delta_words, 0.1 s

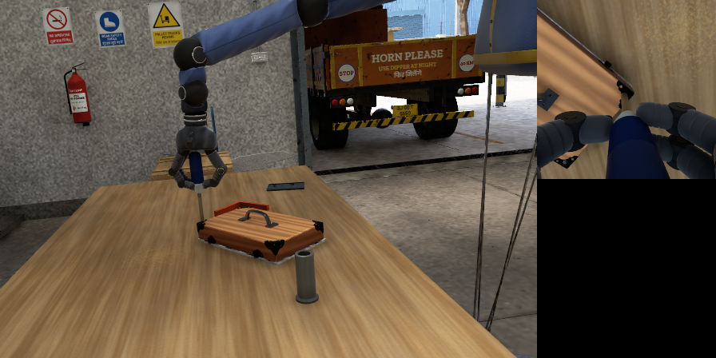R -219 303 1272, -6 100 3, -99 -7 13, 19, tips 0 -22 157, 15 18 159, -15 22 159. Base. Camera 1222, -2 23 97, 100 8 0

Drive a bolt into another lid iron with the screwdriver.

R right 1 down 3 tipaway 0 close 15t500514494i500492497m500484492 B500500500
